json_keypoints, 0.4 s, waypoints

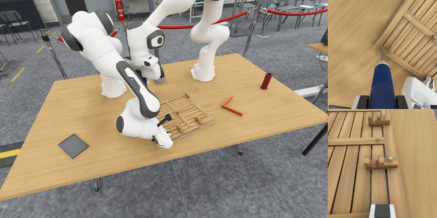R 590 -81 793, -15 76 -63, 98 21 1, 0. L 359 -152 994, 0 0 -100, 64 77 0, 33. Camera 1155 -205 1467, -74 14 -65, 23 97 -5
{"right": {"points": [607.8, -172.7, 868.9, 579.8, -83.3, 793.3, 599.4, -79.1, 793.6]}, "left": {"points": [359.5, -151.8, 1114.0, 376.2, -131.4, 994.0, 342.3, -172.0, 994.0]}}

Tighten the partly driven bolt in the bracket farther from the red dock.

{"right": {"points": [605.3, -172.5, 861.4, 576.8, -83.4, 785.4, 596.6, -79.3, 785.5]}, "left": {"points": [359.2, -151.4, 1114.0, 365.7, -143.9, 994.0, 352.8, -159.4, 994.0]}}
